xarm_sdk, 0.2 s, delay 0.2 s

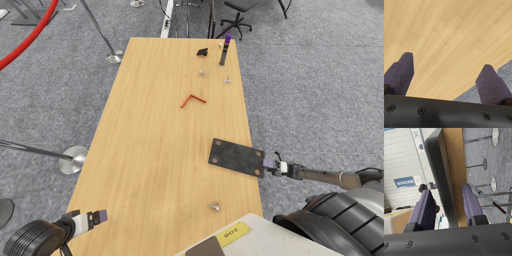R 155 -438 766, 63 78 0, 0 0 -100, 40. L 252 370 945, 0 0 -100, 0 100 0, 94. Base. Head -24 66. Camera 215 -24 1513, 37 -16 -91, -40 -92 0
right.set_servo_cartesian([155.4, -437.5, 766.4, -89.9, -0.2, -38.8])
right.set_gripper_position(365)
left.set_servo_cartesian([251.6, 370.4, 945.4, 179.9, 0.1, 179.8])
left.set_gripper_position(850)
base.move(0.0, 0.0, 0.0)
head.move(-23.7, 65.9)

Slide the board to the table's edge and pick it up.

right.set_servo_cartesian([164.8, -426.2, 767.0, -90.0, -0.1, -38.8])
left.set_servo_cartesian([251.6, 370.2, 945.4, 180.0, 0.1, 179.8])
